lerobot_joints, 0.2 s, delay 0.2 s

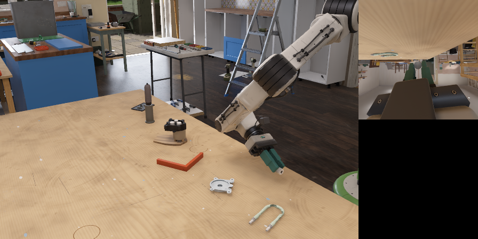R joints -14 72 136 97 -70 -109 -20, 592 15 61, 1 86 -51, -98 -9 -16, 19. Torso joints 489. Base. Camera 1373 788 645, -45 -82 -36, -87 49 -4
{"j1.pos": -14.4, "j2.pos": 72.4, "j3.pos": 135.8, "j4.pos": 97.4, "j5.pos": -70.1, "j6.pos": -108.7, "j7.pos": -19.6, "grip.pos": 21, "t1.pos": 489.5, "forward.pos": 0.0, "left.pos": 0.0, "turn_left.pos": 0.0}

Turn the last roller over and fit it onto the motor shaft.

{"j1.pos": -5.4, "j2.pos": 79.0, "j3.pos": 129.6, "j4.pos": 100.1, "j5.pos": -77.4, "j6.pos": -106.3, "j7.pos": -46.6, "grip.pos": 0, "t1.pos": 492.0, "forward.pos": 0.0, "left.pos": 0.2, "turn_left.pos": 0.0}
